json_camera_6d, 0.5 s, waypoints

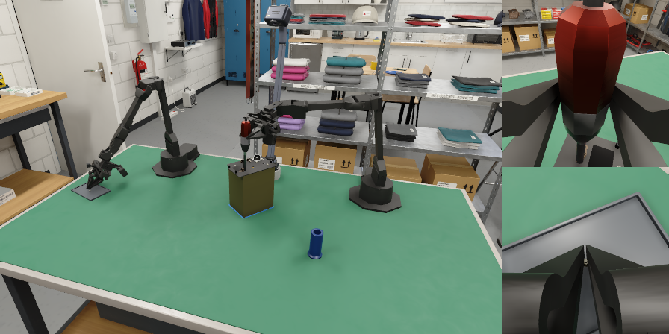R -697 86 1424, -53 85 2, -57 -38 73, 2. L -19 -107 1150, -63 58 -52, -76 -32 57, 33. Camera 1507, 0 -89 -45
{"right": {"position": [-0.697, 0.086, 1.424], "rotation": [-0.624, -0.373, -0.687, -0.573, -0.379, 0.727], "gripper": 0.002}, "left": {"position": [-0.019, -0.107, 1.150], "rotation": [-0.167, -0.753, -0.637, -0.757, -0.316, 0.572], "gripper": 0.033}}

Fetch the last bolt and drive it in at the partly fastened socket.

{"right": {"position": [-0.695, 0.084, 1.419], "rotation": [-0.678, -0.289, -0.676, -0.584, -0.349, 0.733], "gripper": 0.000}, "left": {"position": [-0.019, -0.107, 1.150], "rotation": [-0.167, -0.753, -0.637, -0.757, -0.316, 0.572], "gripper": 0.022}}
